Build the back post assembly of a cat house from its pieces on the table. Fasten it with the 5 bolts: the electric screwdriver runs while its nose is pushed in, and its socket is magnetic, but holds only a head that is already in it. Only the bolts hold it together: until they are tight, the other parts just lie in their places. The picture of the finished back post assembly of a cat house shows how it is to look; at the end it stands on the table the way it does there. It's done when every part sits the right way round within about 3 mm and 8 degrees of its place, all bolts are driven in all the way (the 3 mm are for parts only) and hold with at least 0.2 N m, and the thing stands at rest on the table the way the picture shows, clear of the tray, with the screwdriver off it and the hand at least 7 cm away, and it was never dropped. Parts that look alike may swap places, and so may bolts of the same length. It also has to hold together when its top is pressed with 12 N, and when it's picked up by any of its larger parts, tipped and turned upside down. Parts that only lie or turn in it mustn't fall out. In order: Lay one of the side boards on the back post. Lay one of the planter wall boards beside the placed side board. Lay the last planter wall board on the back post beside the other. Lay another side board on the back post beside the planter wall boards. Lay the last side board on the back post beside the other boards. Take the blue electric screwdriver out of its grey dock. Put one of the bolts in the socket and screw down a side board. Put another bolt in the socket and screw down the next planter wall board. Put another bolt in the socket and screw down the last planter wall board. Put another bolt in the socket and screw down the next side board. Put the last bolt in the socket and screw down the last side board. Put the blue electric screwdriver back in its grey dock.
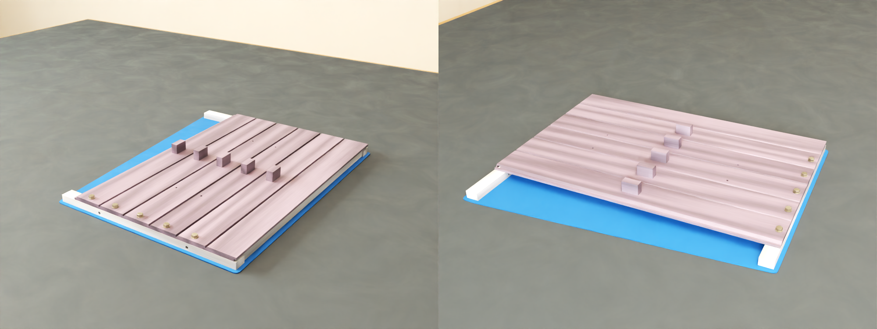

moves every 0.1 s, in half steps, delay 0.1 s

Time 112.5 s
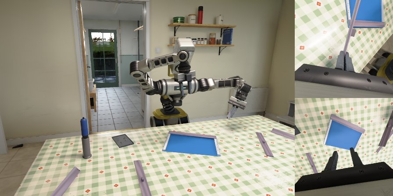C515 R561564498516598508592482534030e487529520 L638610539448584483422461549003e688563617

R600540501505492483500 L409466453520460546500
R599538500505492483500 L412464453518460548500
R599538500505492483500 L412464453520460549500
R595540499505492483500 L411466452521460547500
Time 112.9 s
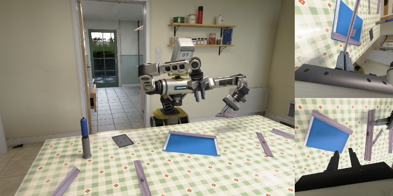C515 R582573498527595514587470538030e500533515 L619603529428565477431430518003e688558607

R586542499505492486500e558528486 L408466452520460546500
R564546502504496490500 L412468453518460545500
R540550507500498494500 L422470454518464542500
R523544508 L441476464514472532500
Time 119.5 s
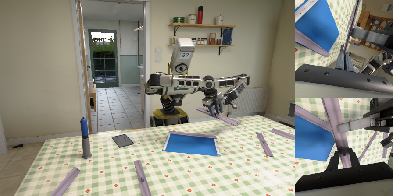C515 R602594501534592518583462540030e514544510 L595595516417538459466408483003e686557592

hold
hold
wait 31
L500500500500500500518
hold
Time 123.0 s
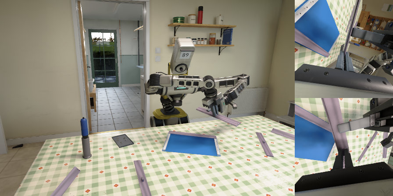C515 R602594501534592518583462540006e514544510 L595595516417538459466408483003e686557592

hold
hold
hold
L507496504
L520490508
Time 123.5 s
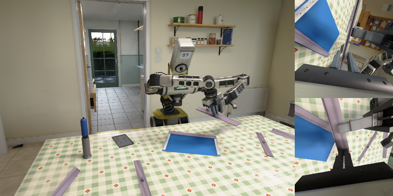C515 R602594501534592518583462541006e514544510 L595594516417538459466408483021e686557592

L544484517
L569480526500498497503
R493508504499494501500 L590492524501496493500
R483518509494486503500 L601510515502496486500
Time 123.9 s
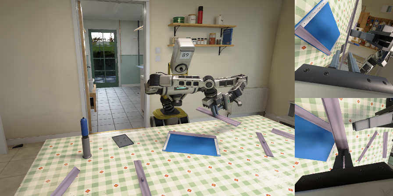C515 R602594501534592518583462541006e514544510 L606591520418539458465408482024e688559603

R467534518490474507500e484498499 L605524505502494483500
R448550528485460513500 L606528501504494481505
R436562539481448518500 L606528501504494481500
R429572540479444519500 L609526501502494480500
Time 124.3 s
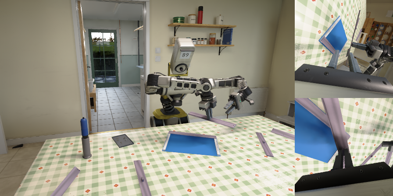C515 R593602506523596516573472562006e510544510 L629596522425549456455413479029e688563615

R429574537478444518500 L609526501502492480500
R429572535479444516500 L606524501504492481504
R439568530482450516500e490504499 L608526500504492481500
R453562524486460515500 L609528498504494481500
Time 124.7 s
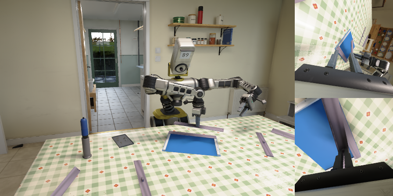C515 R578618514506600507543491590006e505547509 L652601522435560453445420475033e688566620

R472556515492474509500 L610528500504494481500
R486552506496486504500 L609526501502492480500
R494544503 L609526501502492480500
R499536501499498501500 L610528502504492481505
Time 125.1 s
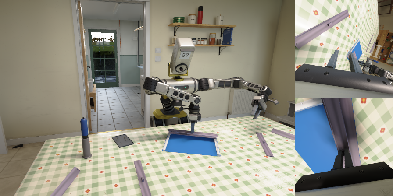C515 R573630516499600501527499596006e505550508 L676607522447569451436429470033e688566620

R500522500 L609526501504492481500
L609526501502492480497
L609526501502494480500
L609524501502492480500
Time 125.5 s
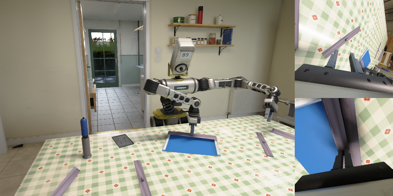C515 R572634516499600501526499596006e507552507 L699612523459576450429439465035e688565615

L608522503504492481500e500486453
L608524503504492481500
L600526501504494481500
R500502500 L592528499502494483500
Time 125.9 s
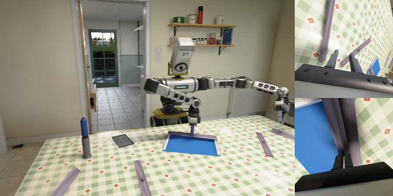C515 R572634516499600501527499596006e507551507 L722617524472582450423450460035e688563605

L576530495501494484500
L548542493500494489500
L521550492501496493500
L504544493
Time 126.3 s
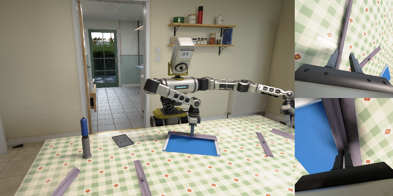C515 R572634516499600501527499596006e507552507 L736625523481585450421457457035e686567591

L496530493
L496516499
hold
L500500500
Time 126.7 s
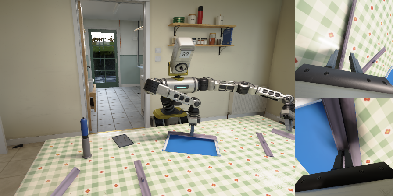C515 R572634516499600501527499596006e507552507 L735631522482585450421458456035e686571589

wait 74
R500504497500500497500
R500508497
R501510499
R504508498
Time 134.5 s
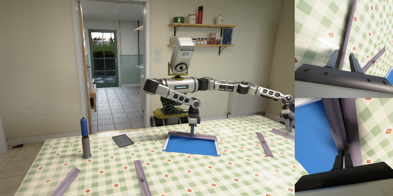C515 R572635516500600501526499596006e506552507 L735630522482585450421458456035e686571589

R503506500
R499506501
R496504504
R495504506
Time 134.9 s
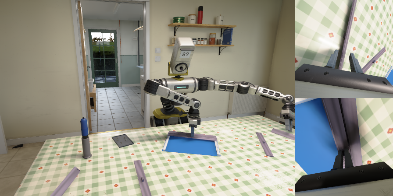C515 R573636516500600501527499596006e507553507 L735630522482585450421458456035e686571589

R499504504
R504502501
R500502503
R497502503
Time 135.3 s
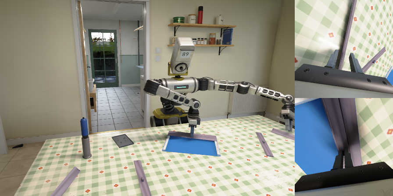C515 R573636517500600501527499596006e507553507 L735631522482585450421458456035e686571589

R500502503
R503502503
R503504503
R500506503
hold
R501508501
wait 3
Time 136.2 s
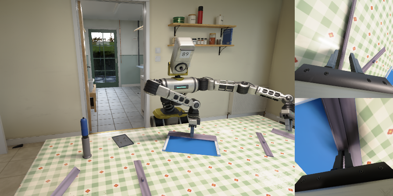C515 R573637517500600500527500596006e507553507 L735630522482585450421458456035e686571589

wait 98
L499502499500500500495
L497508494
L494514492
L490522490
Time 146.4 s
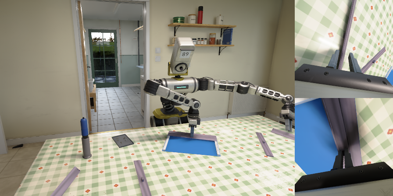C515 R573637517500600501527499596006e507553507 L735631522482585450421458456030e686571589

L488526492
L490524496
L493518496500500500470
L496508499
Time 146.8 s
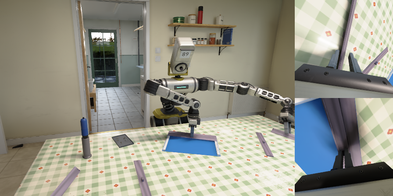C515 R573637517500600501527499596006e507553507 L732636520482585450420458456030e686572589

L497498497
L503504503
L501502501
hold
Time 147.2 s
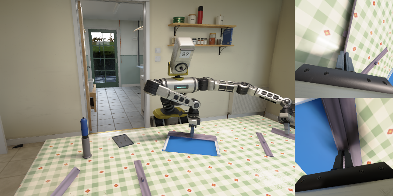C515 R573637517500600501527499596006e507553507 L732636520482585450421457456004e686572590

hold
L503502500
hold
hold
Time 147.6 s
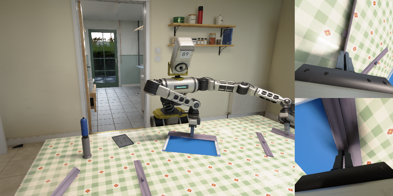C515 R573637517500600501527499596006e507553507 L732636520482585450421458456003e686572590

hold
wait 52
L500500500
L501490499
L501476499500502500500
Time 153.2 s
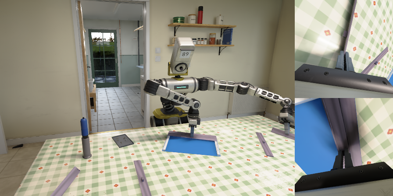C515 R573637517500600501527499596006e507553507 L732635520482585450420458456003e686572590

L487452496501510499500
L466432493500520497500
L439440489498538496500
L418468488498554496500
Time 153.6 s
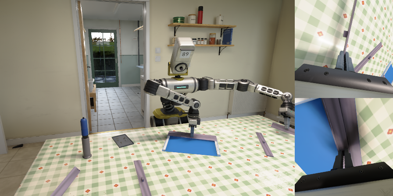C515 R573637517500600501527499596006e507553507 L725623519477585453414460469003e687565595

L408486484498562493500
L406492483498564493500
L408492484498564493500
R499508501500500500515 L409492486498564493500e495486479
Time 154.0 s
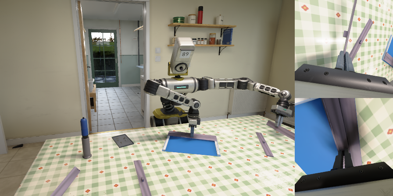C515 R573637517500600501527499596006e507553507 L705621515463587467407465513003e687564594

R500506500 L408492484497564494500
R501500499 L406492486497564494500
R501492499 L406492486496562496500
R501480499 L408490484493562496500
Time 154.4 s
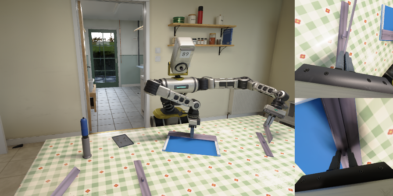C515 R573637517500600501527499596021e507553507 L687619513456588482419470550003e686562590

R499456499503504497500 L406490486489562498500
R497434494507510496504 L403488486484562499500e488488472
R491422486514524491500e452474510 L403488483482560499500
R487420479522540485504 L405488479477560501500e489496471
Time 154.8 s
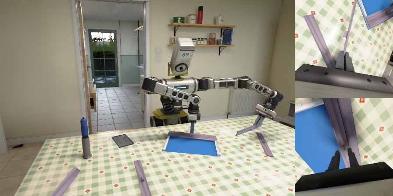C515 R572626516502600504532495595025e504550508 L667617510453588496450478584003e684560584

R486420471528550479500 L403490477473558505500
R488426466531554479500 L402494479472554506500
R489424465531554479500 L402490476468552508500
R489422465532554478500 L402490476463552510500
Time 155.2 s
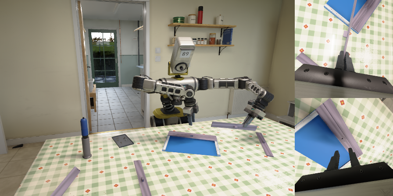C515 R569609510521596520561471573029e489547510 L646615505450586499490496599003e681560578

R489424465529554478500 L402488479461550515500e489508479
R491432466528552479500 L400486477459546517500
R502466480522538485500 L403484477460544520500
R517506494514524491500e493506502 L406484480460544522500
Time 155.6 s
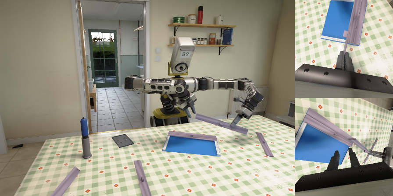C515 R568594502546585526577447535029e476549515 L622611499438578494529529591003e678563571

R523528505507512496500 L409486480458544524500
R519526509 L407488481458544524500
R509516505 L406488483460542522500
R503506500 L406488483460542522500e465532459
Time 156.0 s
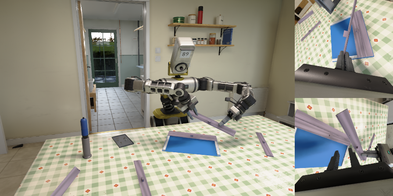C515 R571599503549583527578444529029e476551514 L604609496425566495546557568003e675568566

L409486483461542524500
L415486486462540522500
L433490489471530516500
L457492493482518510500
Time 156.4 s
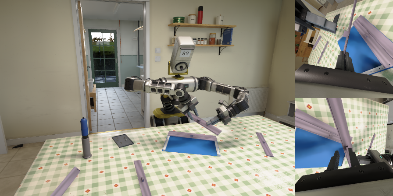C515 R571599503549583527578444529029e477550514 L584606492415552503550581532003e664577555

L480496495490510505500
hold
L500500500499500501500
hold
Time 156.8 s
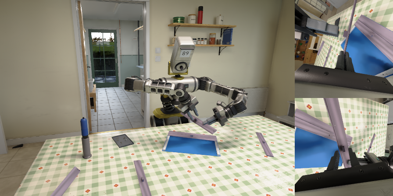C515 R572599503549583526578444529029e477550514 L582605492413550504549583526003e662578554

hold
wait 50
R501504501
R506510503
R509518505
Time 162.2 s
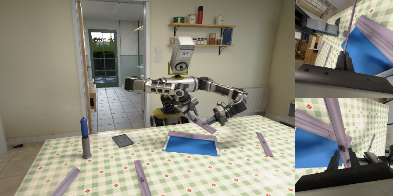C515 R572599503549583526578444529029e477550514 L582605492413550504549583526003e662578554

R512524508
R512522508
R510516504
R506508503
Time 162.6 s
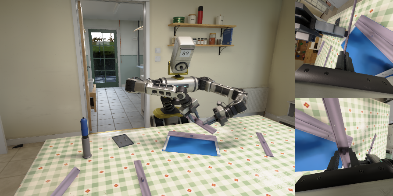C515 R574604505549583526578444529029e479552512 L582605492413550504549583526003e662578554

hold
hold
R500500500497500500471
hold
